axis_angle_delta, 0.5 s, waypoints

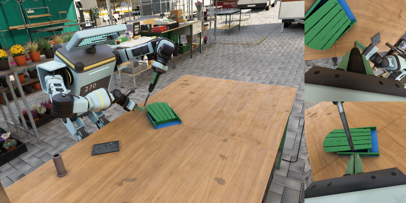R 455 38 869, 32 70 -64, 91 -42 0, 2. L 500 133 1023, -22 -47 -86, 6 -88 47, 33. Base. Camera 1285 -902 1484, -56 72 -41, 81 58 -9

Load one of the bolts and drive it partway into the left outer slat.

right position: 0.0 0.0 0.0; gripper: 0.0
left position: 0.0 -0.2 -0.2; rotation: 0.65 -0.65 -0.41 0.6; gripper: 0.0
base: 0.0 0.0 0.0
